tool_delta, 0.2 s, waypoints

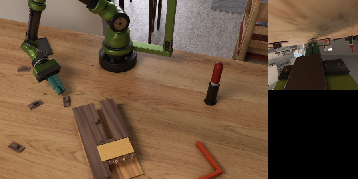R -284 823 889, 59 50 -64, 73 0 68, 6. Camera 856, 0 68 74, 100 -1 0

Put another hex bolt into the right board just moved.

R498499505500500500494
